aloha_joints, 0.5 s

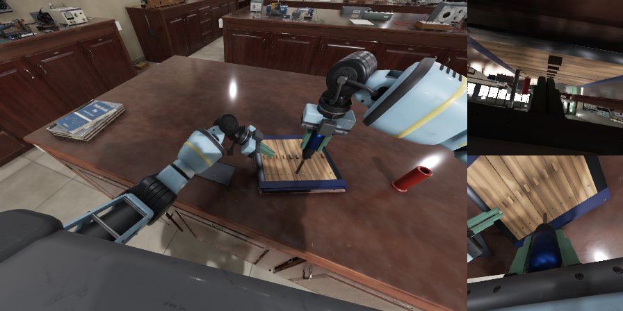R joints 116 29 -80 85 -92 98 -118, 569 -150 180, -1 0 -100, -11 -99 0, 35. L joints 75 4 -32 65 72 -72 122, 619 -44 68, 8 -82 -57, 100 10 0, 2. Torso joints 383. Base. Head 12 50. Camera 199 15 521, 63 13 -76, 20 -98 0
[1.308, 0.067, -0.567, 1.129, 1.259, -1.257, 2.121, 0.02, 2.029, 0.498, -1.402, 1.477, -1.613, 1.717, -2.057, 0.32, 0.383, 0.000, 0.000, 0.000, 0.202, 0.866]

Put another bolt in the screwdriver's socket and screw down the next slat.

[1.308, 0.067, -0.567, 1.129, 1.259, -1.257, 2.121, 0.03, 2.032, 0.474, -1.273, 1.267, -1.492, 1.660, -2.167, 0.23, 0.383, 0.000, 0.000, 0.000, 0.201, 0.866]
